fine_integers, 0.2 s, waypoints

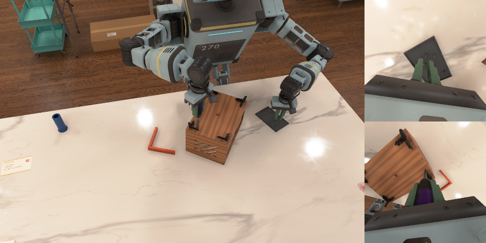R 548 -225 280, 0 1 -100, 56 -83 0, 29. L 467 221 47, 1 0 -100, -32 -95 0, 13. Base. Camera 1256 -431 1082, -63 13 -76, 20 98 -1
54790,-22508,27997,-29956,-9262,-78,2900,46657,22072,4654,30958,-5134,91,1310,0,0,0

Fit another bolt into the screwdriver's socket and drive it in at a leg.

54860,-22530,27464,-29942,-9192,-52,28,46813,22089,3137,30925,-5342,95,955,11,-2,0
